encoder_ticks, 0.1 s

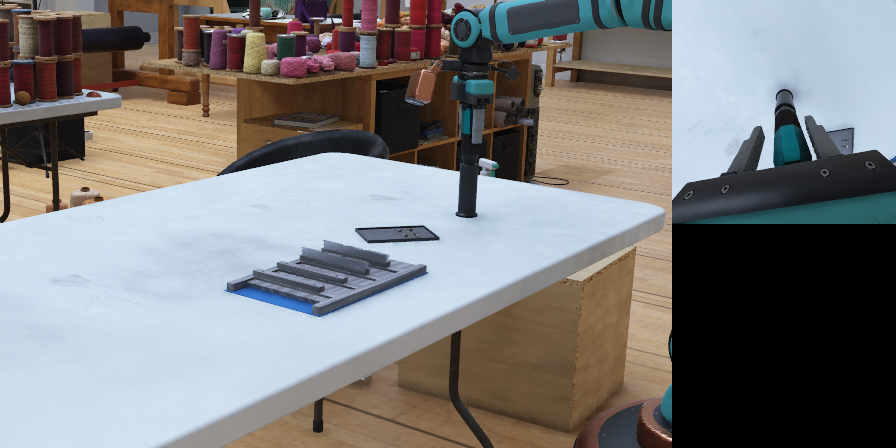R joints 13 2 100 0 78 -64, 656 -136 175, -1 1 -100, -78 63 1, 56. Base. Camera -409 1958 572, 54 -80 -25, -83 -56 2
2196,2067,3191,2051,2931,1318,56,0,0,2048

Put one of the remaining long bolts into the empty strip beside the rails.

2197,2065,3185,2054,2937,1316,56,0,0,2048
